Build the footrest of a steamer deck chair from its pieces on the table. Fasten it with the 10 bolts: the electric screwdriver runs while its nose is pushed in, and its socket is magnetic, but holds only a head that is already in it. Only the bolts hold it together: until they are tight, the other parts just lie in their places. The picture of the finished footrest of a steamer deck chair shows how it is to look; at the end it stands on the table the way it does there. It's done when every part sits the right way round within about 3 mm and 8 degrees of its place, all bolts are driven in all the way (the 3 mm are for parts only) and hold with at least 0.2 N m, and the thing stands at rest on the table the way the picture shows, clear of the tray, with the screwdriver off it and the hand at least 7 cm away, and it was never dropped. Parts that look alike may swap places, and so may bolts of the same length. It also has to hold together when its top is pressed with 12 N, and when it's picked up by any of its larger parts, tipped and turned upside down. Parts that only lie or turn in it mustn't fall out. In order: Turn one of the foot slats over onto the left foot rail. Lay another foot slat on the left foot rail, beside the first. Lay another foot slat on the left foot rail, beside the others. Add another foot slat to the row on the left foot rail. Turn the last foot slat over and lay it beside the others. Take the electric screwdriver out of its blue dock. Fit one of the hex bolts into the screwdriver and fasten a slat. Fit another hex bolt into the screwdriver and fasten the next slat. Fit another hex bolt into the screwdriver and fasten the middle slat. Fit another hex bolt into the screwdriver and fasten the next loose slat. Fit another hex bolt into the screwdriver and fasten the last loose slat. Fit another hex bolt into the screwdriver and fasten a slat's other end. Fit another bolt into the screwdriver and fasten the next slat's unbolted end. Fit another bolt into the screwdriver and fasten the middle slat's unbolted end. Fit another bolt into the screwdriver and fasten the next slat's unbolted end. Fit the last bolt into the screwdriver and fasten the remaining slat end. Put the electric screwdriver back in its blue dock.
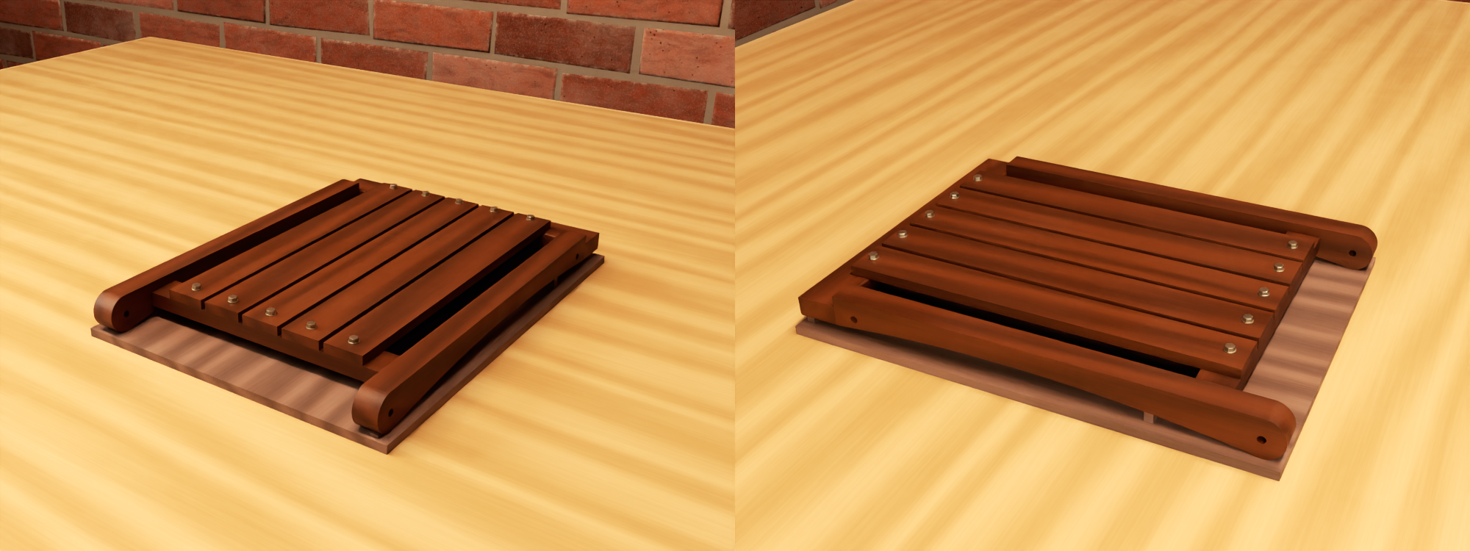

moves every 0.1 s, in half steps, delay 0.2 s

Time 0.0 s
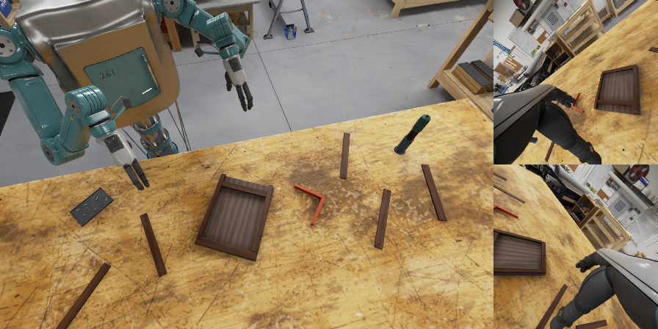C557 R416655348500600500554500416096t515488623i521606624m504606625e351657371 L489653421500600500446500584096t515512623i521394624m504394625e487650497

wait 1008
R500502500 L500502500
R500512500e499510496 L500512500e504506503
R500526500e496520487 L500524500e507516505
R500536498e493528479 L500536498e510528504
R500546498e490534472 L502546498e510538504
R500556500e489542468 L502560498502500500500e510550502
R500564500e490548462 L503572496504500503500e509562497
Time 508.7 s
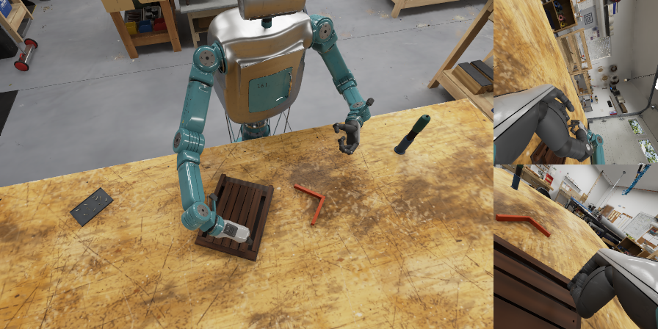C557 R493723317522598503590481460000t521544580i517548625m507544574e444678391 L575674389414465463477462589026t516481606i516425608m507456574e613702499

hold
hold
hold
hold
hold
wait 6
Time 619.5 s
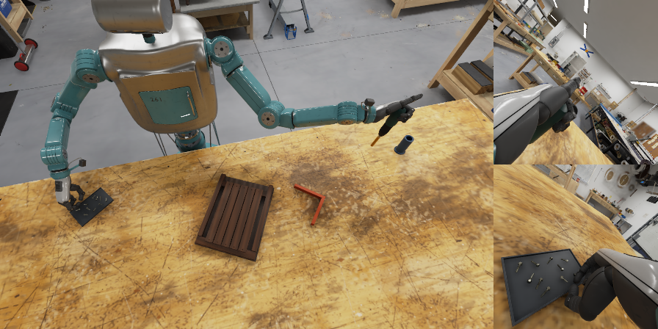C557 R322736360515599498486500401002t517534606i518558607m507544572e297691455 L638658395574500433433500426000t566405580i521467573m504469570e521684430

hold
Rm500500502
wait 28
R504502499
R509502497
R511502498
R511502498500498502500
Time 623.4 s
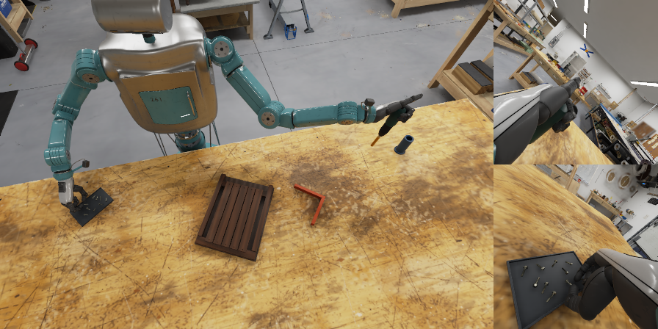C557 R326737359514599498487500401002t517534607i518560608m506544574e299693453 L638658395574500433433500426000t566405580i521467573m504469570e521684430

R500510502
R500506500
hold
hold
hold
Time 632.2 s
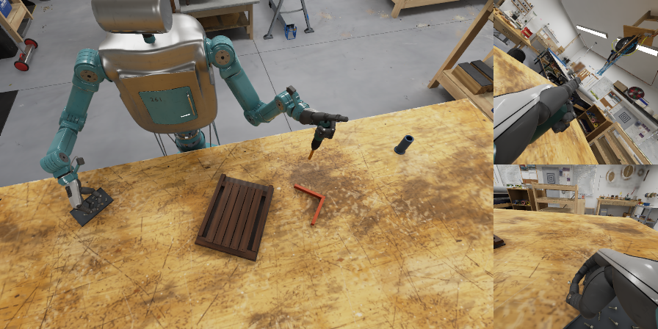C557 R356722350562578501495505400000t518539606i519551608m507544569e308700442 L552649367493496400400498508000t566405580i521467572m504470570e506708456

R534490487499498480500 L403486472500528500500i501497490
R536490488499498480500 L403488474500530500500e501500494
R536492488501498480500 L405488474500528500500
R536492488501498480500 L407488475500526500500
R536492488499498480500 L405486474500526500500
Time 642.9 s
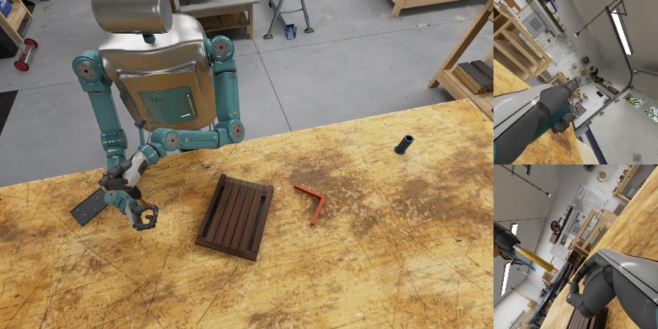C557 R421699332597478505506502400000t518539607i519551608m507544569e352710422 L402639327408491463463503593000t566405580i521468571m504471569e478687410

R500494502500502500500e486500500 L503508496
L500502500500498498500
hold
hold
hold
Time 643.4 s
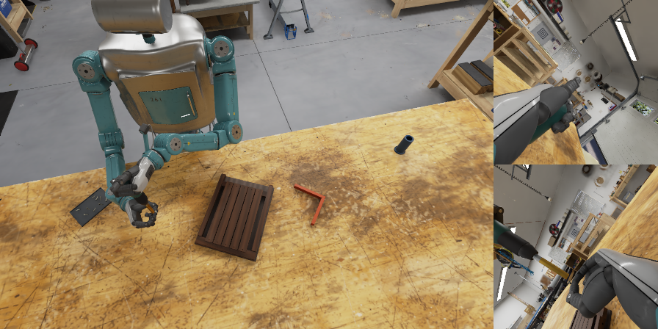C557 R421697332597477503503502400000t518539607i519551608m507544569e349710422 L405641325410490458457503590000t566405580i521468571m504471568e477689412

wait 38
R498500498t501502498i501496497
R495498495500498500500t501503498m500500499
R493494495500496500500
Rm500500498
R498498500t500504498i501495497
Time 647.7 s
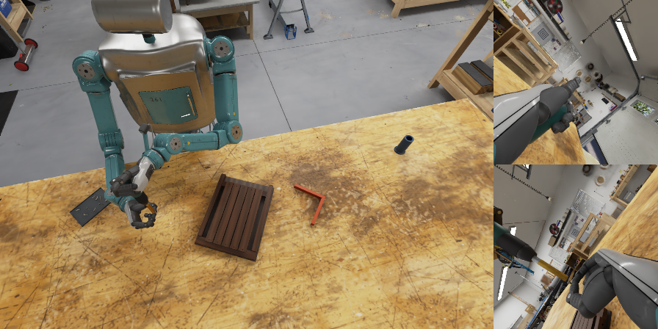C557 R420697331597477504505502400000t518539606i519551608m507544569e349710421 L405641325410491458457503590000t566405580i521468571m504471568e477689412

R500500500t500505498m500500498
Rm500500497
Rt501506497i501494496
Rt501504498i501495497m500501498
hold
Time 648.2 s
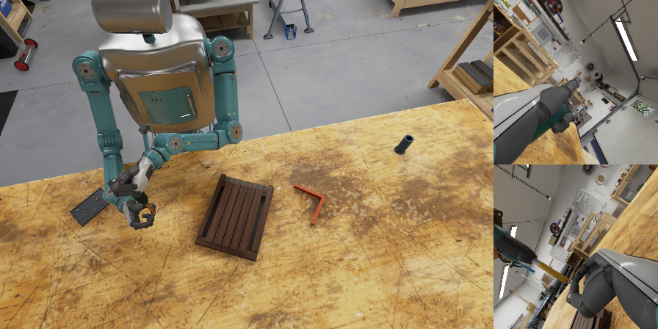C557 R420697331597477505505502400000t518539606i519551608m507544565e349710421 L405641325410491458457503590000t566405580i521468571m504471568e477689412

hold
Rt500503499i500496497m500500501
Rm500499502
hold
hold
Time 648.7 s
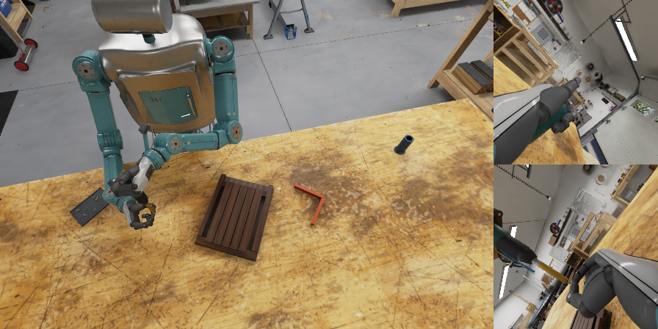C557 R420697331597477505505502400000t518539606i519551608m507544565e349710421 L405641325410490458457503590000t566405580i521468571m504471568e477689412

Rm500500501
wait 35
R502498500
R500496502
R500496502
R500498500
R500496500
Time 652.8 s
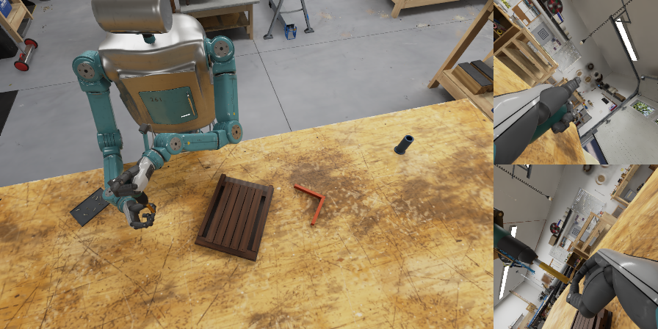C557 R420696331597477505505502400000t518539606i519551608m507544566e348710421 L405641325410490458457503590000t566405580i521468571m504471568e477689412

R500496500
R500496500
hold
hold
hold
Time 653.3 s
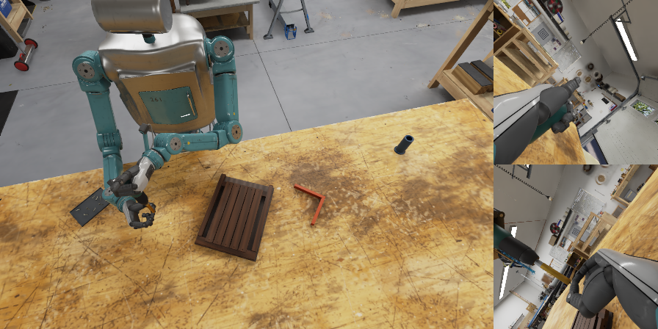C557 R420695331597477505505502400000t518539606i519551608m507544566e348709421 L405641325410490458457503590000t566405580i521468571m504471568e477689412

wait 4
R500498500m500500499
hold
R500502500
R500508500
R500510500t500502499
hold
Rm500500501
Ri501497498
hold
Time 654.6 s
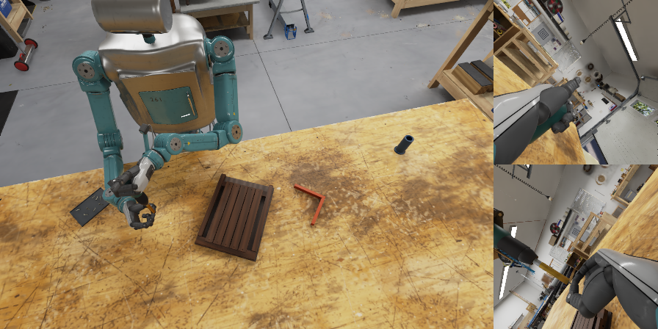C557 R420696331597477505505502400000t518539607i519551608m507544566e349709421 L405642325410490458457503590000t566405580i521468571m504471568e477689412

hold
R500502500t500501500i500498499
Rt500499500i499500500
Ri499501500
Rt500498500i500502500
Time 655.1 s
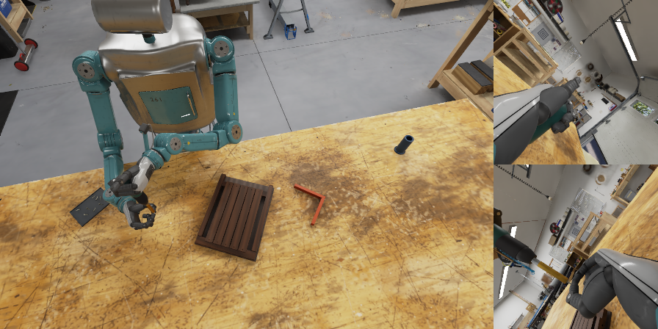C557 R420697331597477505505502400000t518538607i519551608m507544566e349710421 L405641325410490458457503590000t566405580i521468571m504471568e477689412

Rt500494500i499508500m500500502
Rt500496500m500499505
Rt500498500m499500505
Rm499500505
Rm500500502
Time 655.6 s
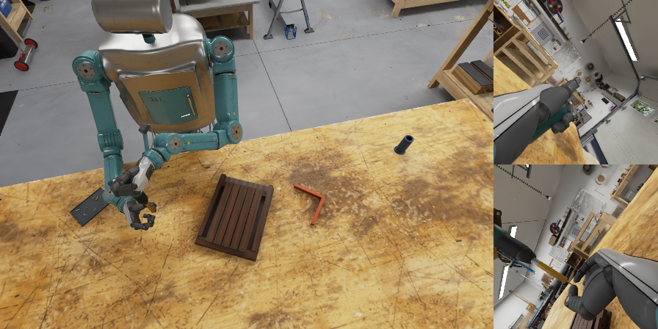C557 R420697331597477505505502400002t518534607i518559608m507543571e349710421 L405641325410490458457503590000t566405580i521468571m504471568e477689412

Rm500500502
hold
hold
hold
hold
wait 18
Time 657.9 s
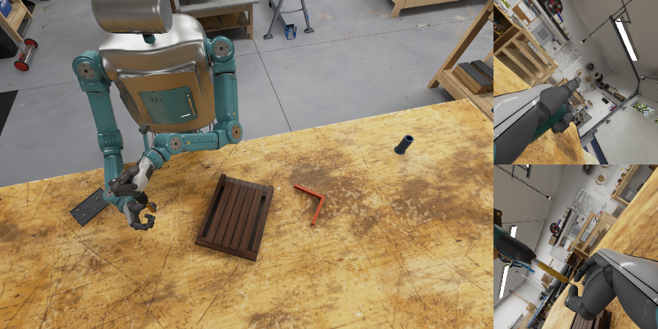C557 R420697331597477505505502400002t518534607i518560608m506543574e349710421 L405641325410490458457503590000t566405580i521468571m504471568e477689412

hold
hold
hold
hold
hold
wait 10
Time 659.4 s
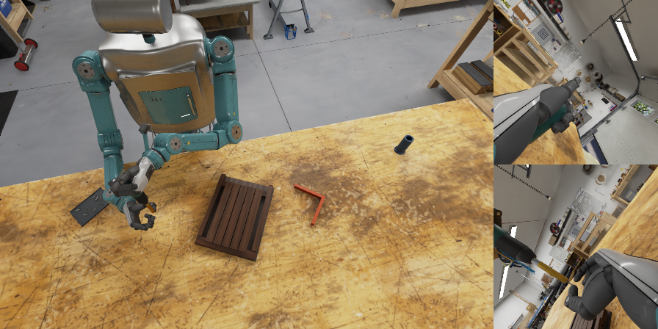C557 R420697331597477505505502400002t518534607i518560608m506543574e349710421 L405641325410490458457503590000t566405580i521468571m504471568e477689412

hold
hold
hold
hold
hold
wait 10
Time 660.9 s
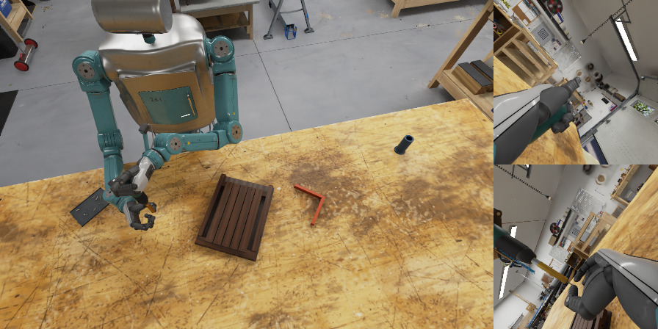C557 R420697331597477505505502400002t518534607i518560608m506543574e349710421 L405641325410490458457503590000t566405580i521468571m504471568e477689412

hold
hold
hold
hold
hold
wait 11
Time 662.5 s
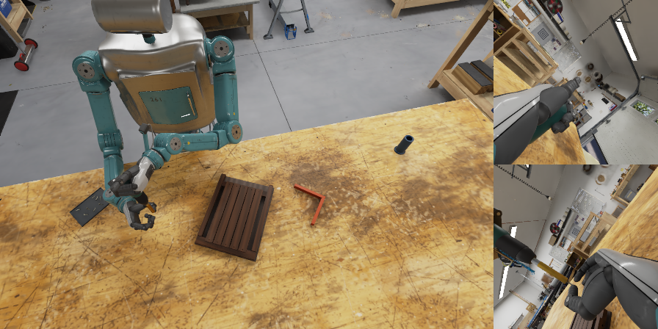C557 R420697331597477505505502400002t518534607i518560608m506543574e349710421 L405641325410490458457503590000t566405580i521468571m504471568e477689412

hold
hold
hold
hold
hold
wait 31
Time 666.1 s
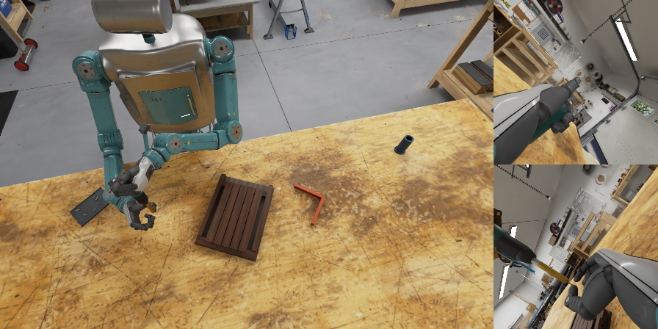C557 R420697331597477505505502400002t518534607i518560608m506543574e349710421 L405641325410490458457503590000t566405580i521468571m504471568e477689412

hold
hold
hold
hold
R496502501 L500496500
R490506500 L502492502
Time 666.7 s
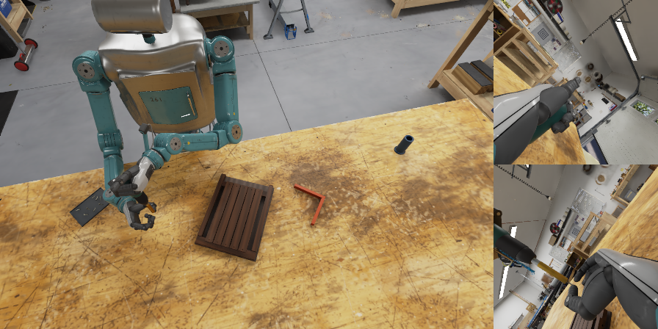C557 R420697331597477505505502400002t518534607i518560608m506543574e349710421 L405641325410490458457503590000t566405580i521468571m504471568e477689412

R476512500499500504500 L507490507502496498500
R457516501498498510500 L516492513504490499500
R438518506497498518500 L527502519504484499500e508514513
R423520510498498524500 L537514524505478497500e526514516
R415520514497498532500 L546524530505474497500e527522523
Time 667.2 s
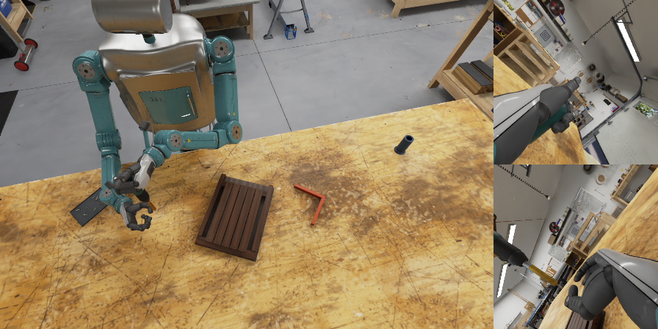C557 R414700331598482505506501400002t518534607i518560608m506543574e342709422 L407640327412491453453502588000t566405580i521468571m504471568e478691413

R412520516496498538500 L549528532505472497500
R410520516495496540500 L551532533505472497500
R408520517495494542500 L553532533505472497500e505534541
R408520519495494542500e411450510 L555532535505472497500
R410520520495494542500 L557530536503472496500m501495489
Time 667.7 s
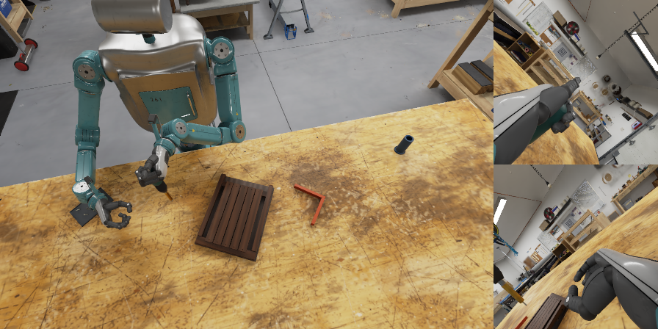C557 R391707335599514507507501400002t518534607i518560608m506543574e318701425 L421647334425495434433500575000t566405580i521468571m504471568e481699422

R408522519495494544500 L557532534503474496500
R408522519495494544500 L557530534501474496500e509528546
R408524519495492544500 L557528536501474496500
R410524518495492544500 L557528536500476498500
R412524516495492544500 L559528534500476498500e512522549
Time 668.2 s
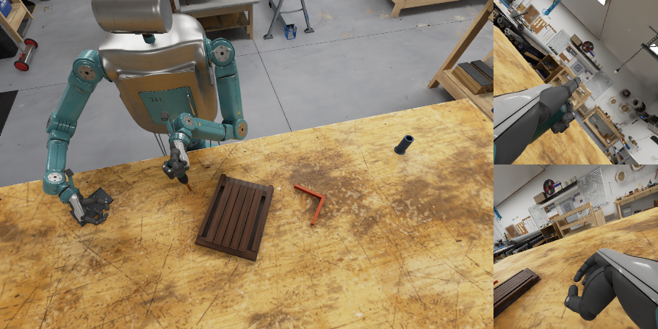C557 R366714341585552511512500401002t518534607i518560608m506543574e300688429 L437656343444497417417501556000t566405580i521468571m504471568e483707434

R416524519495492544500 L561528534498476498500
R416524521495490546500 L561526534498476498500e518516550
R415526523492488547500 L561526534498476500500
R415528523492488547500 L563526535498476500500e518512550
R418528521492490547500 L563526535496478499500
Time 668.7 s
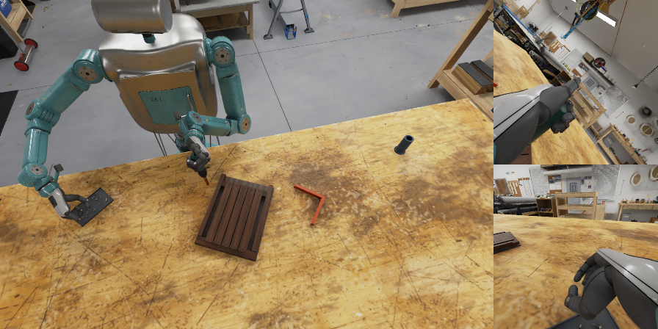C557 R341722346556582513520502402002t518534607i518560608m506543574e289674433 L454663352462496407407503538000t566405580i521468571m504471568e487712448

R424530518493490543500 L562526532496480499500
R434536518494490539500 L556526529496482501500e519506546
R449540514495492530500 L545526524498484502500
R466538509497496520500 L532526517498488500500
R481528503498498512500 L518522511
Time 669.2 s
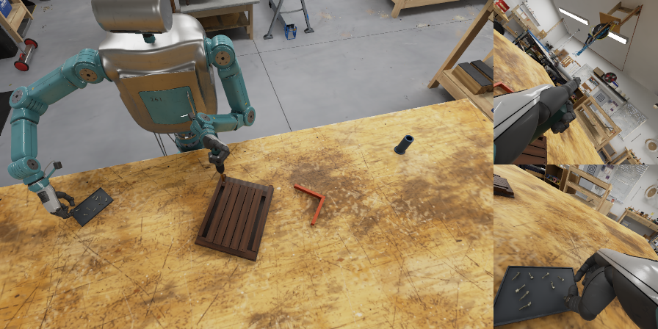C557 R320731351519598511528505404002t518534607i518560608m506543574e284666436 L470670360480491403402503520000t566405580i521468571m504471568e492714461

R494520501 L507516505m501495489
R500510500 L502510500502498500500
hold
R500500500
L500498500502500500500
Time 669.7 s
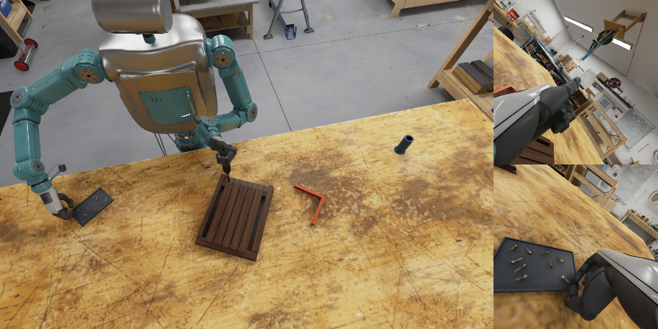C557 R317737352512599510529506404002t518534607i518560608m506543574e285667437 L474674362484490402401503516000t566405580i521468571m504471568e493714464

hold
R500500500
L500498500502500500500
hold
hold
hold
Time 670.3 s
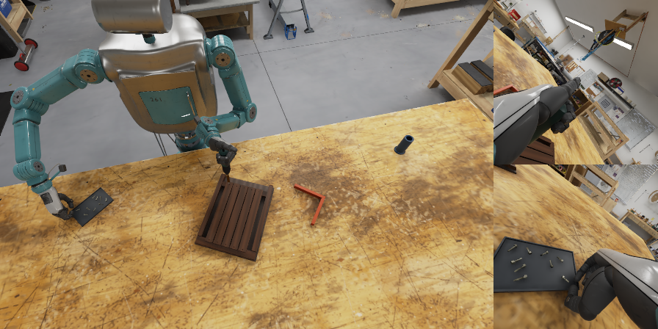C557 R317737352512599510529506404002t518534607i518560608m506543574e285667436 L474674362484490402401502516000t566405580i521468571m504471568e493714464

hold
hold
hold
hold
hold
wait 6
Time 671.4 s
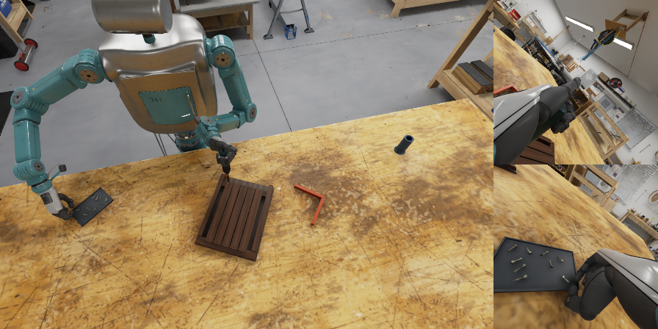C557 R317737352512599510529506404002t518534607i518560608m506543574e285667436 L474674362484490402401502516000t566405580i521468571m504471568e493714464

hold
hold
hold
hold
hold
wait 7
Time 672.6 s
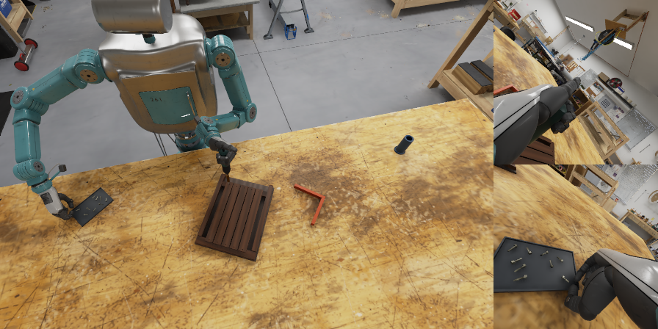C557 R317737352512599510529506404002t518534607i518560608m506543574e285667436 L474674362484490402401502516000t566405580i521468570m504471568e493714464

hold
hold
hold
hold
hold
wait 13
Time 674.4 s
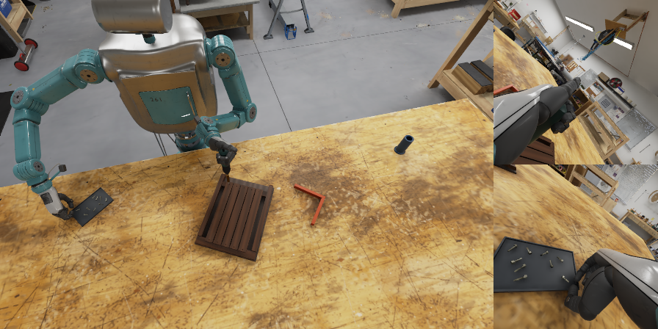C557 R317737352512599510529506404002t518534607i518560608m506543574e285667436 L474674362484490402401502516000t566405580i521468570m504471568e493714464

hold
hold
hold
hold
hold
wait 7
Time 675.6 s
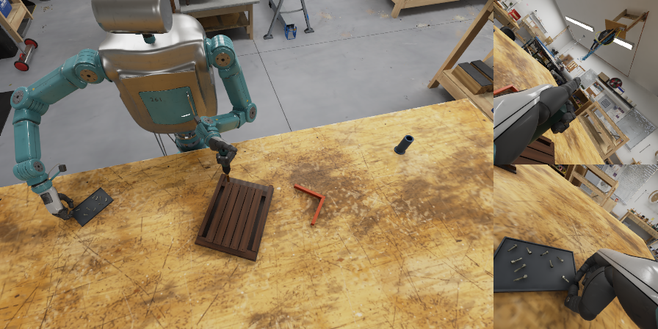C557 R317737352512599510529506404002t518534607i518560608m506543574e285667436 L474674362484490402401502516000t566405580i521468570m504471568e493714464

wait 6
L500500500
L502502498
L505504497
L502504498
L500504500
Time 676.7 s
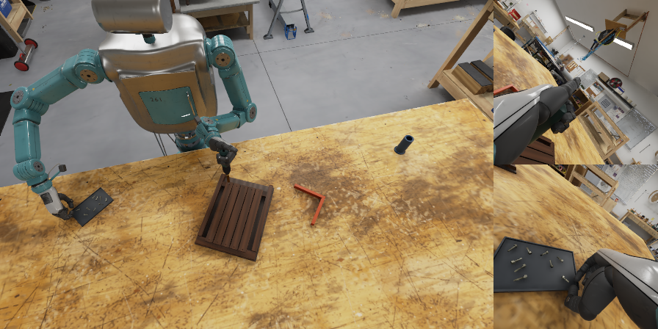C557 R317737352512599510529506404002t518534607i518560608m506543574e285667436 L475675361484490402401502516000t566405580i521468570m504471568e493714464

L500504500
L500504500
L500506500
L500506500
L500506502e508498501
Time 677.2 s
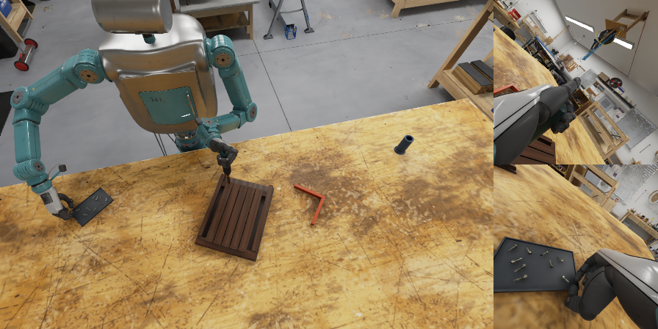C557 R317737352512599510529506404002t518534607i518560608m506543574e285667436 L475676361484490402401502516000t566405580i521468570m504471568e493714465

L500504502
hold
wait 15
L500502500
L500506500
L500510500
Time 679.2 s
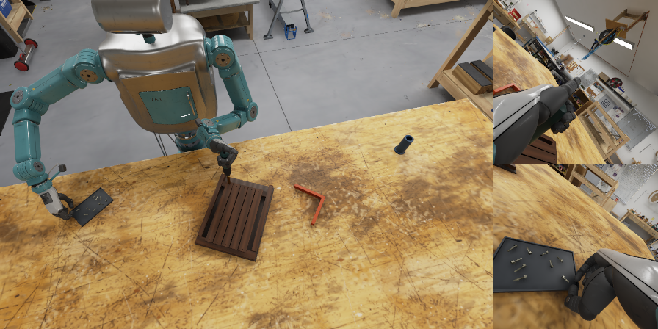C557 R317737352512599510529506404002t518534607i518560608m506543574e285667437 L475677361484490402401502516000t566405580i521468570m504471568e494714465

L500512500
L500516500
hold
hold
hold
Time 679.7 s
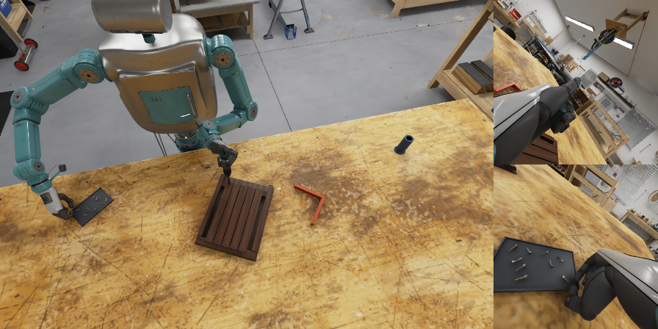C557 R317737352512599510529506404002t518534607i518560608m506543574e285667437 L475679361484491402401503516000t566405580i521468570m505471568e494714466

hold
hold
hold
Le444514533
R504500501 L500510500
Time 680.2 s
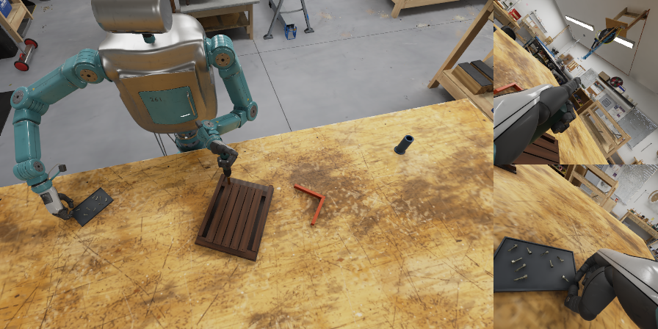C557 R317737352512599510529506404002t518534607i518560608m506543574e285667437 L475679361484492402401502516000t566405580i522468570m505471568e494714466

R508500501500498500500
R512500500500496500500
R512500498498496500500
R512500498498496500500 L500508500
R512500500500496500500 L500510500
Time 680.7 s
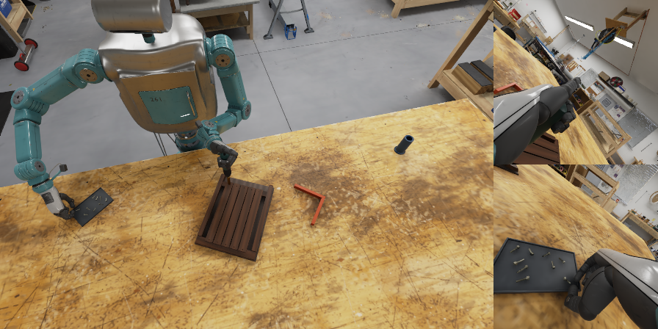C557 R318737352512599510531506405002t518534607i518560608m506543574e285668436 L475680361484492402401503516000t566405580i522468570m505471568e487715470

R510502500500496500500
R506508501
R502510500
R500508500
L502510498
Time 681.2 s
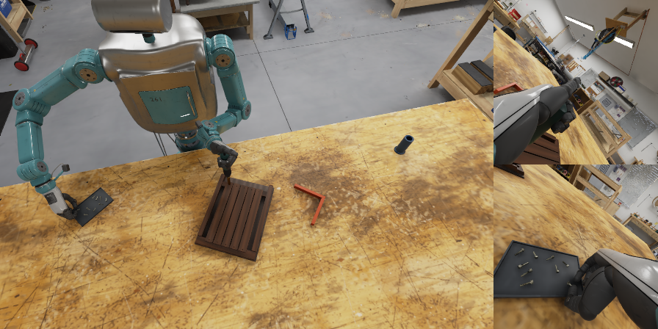C557 R321738352512599509533505406002t518534607i518560608m506543574e286670436 L475680362484492402401503516000t566405580i522468570m505471568e487716470

R500502500
hold
hold
hold
hold
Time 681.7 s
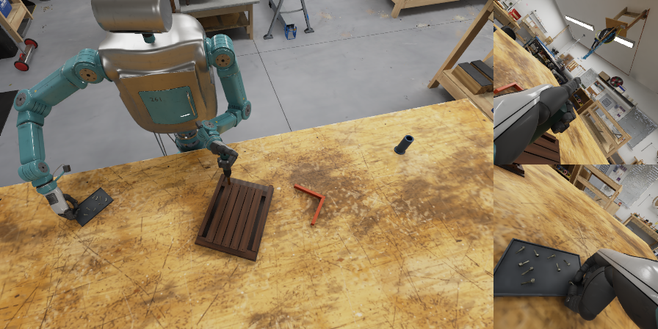C557 R320739352512599509533505406002t518534607i518560608m506543574e286670436 L475680361484492402401503516000t566405580i522468570m505471568e487715470

R500502498
hold
L500510500
R500502500t500502500i500497500
Rt500504500i501495500
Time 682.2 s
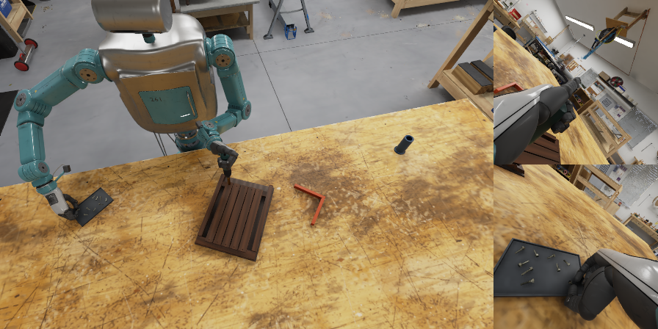C557 R320739352512599509533505406002t518534606i518560608m506543574e286670436 L475680361484492402401502516000t566405580i522468570m505471568e487715470

Rt500504500i501494500
Ri501494499
hold
Rt500502500
R500502500t500499500 L500510500
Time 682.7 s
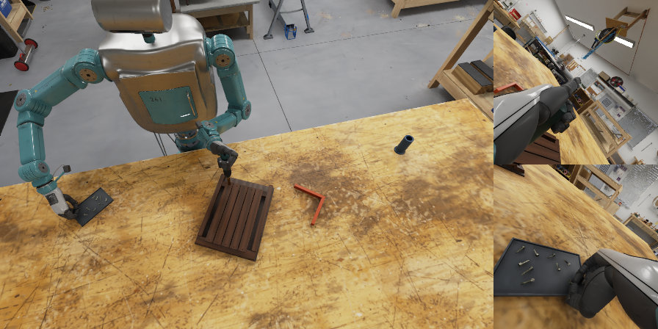C557 R320739352512599509533505406000t518538606i519553608m506543574e286670436 L475681361484492402401502516000t566405580i522468570m505471568e487716470

Rt500501498i500497498m500500498
Rm500500497
Rt500502499m500500497
R500502498m500500497 L502510498
Rm500500497
